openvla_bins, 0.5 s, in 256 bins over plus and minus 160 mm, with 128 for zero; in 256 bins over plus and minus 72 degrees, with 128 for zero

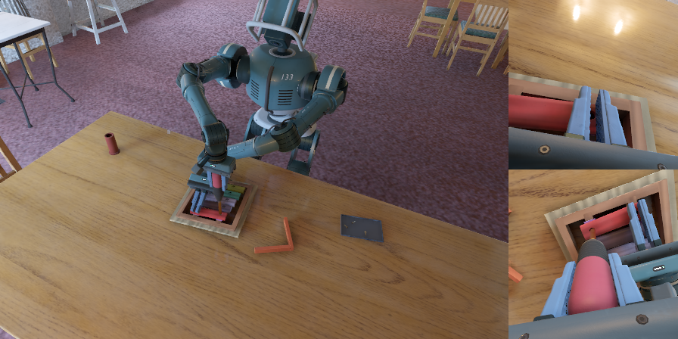R -118 50 1082, -2 72 69, -93 -27 26, 35. L -210 142 1181, -28 91 -31, -95 -23 20, 8. Base. Camera 1718, 3 -74 -67

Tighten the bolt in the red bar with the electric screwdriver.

128 131 131 128 119 120 0 128 128 128 128 128 128 21 128 128 128
